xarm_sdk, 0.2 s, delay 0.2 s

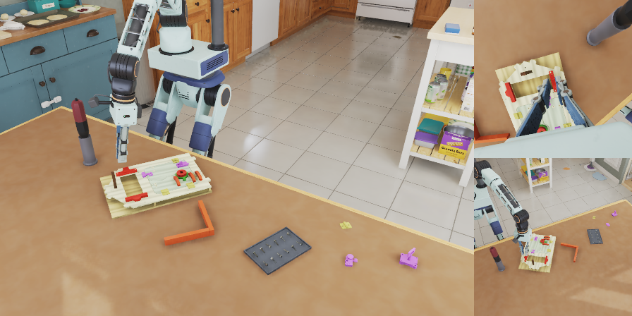R 629 257 95, 13 -12 -98, -55 -84 2, 15. Base. Camera 1348 1127 773, -71 -45 -54, -53 85 0
arm.set_servo_cartesian([628.7, 256.6, 95.4, 178.7, -10.1, -33.1])
arm.set_gripper_position(91)
base.move(0.0, 0.0, 0.0)

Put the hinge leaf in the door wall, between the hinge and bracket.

arm.set_servo_cartesian([628.7, 256.6, 95.1, 178.6, -10.1, -33.1])
arm.set_gripper_position(95)
base.move(0.0, 3.3, 0.0)
